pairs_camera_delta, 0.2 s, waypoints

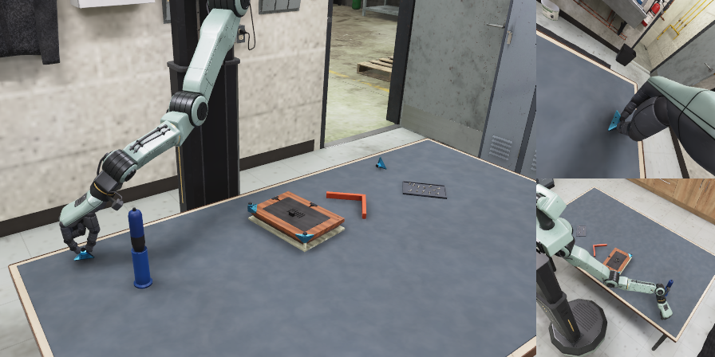R -508 188 1408, -3 87 50, -97 10 -22, 0, tips 20 43 149, 21 70 150, 8 54 76, -13 52 68. Base. Camera 836, 1 -90 -44

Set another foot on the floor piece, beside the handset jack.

position x=+0 y=+0 z=+0 grip=-1 thumb thumb_x=+2 thumb_y=+7 thumb_z=-2 index index_x=+1 index_y=-8 index_z=-2 middle middle_x=+0 middle_y=+0 middle_z=+0 ring ring_x=+0 ring_y=+0 ring_z=+0 | base forward=+0 left=+0 turn_left=+0.0
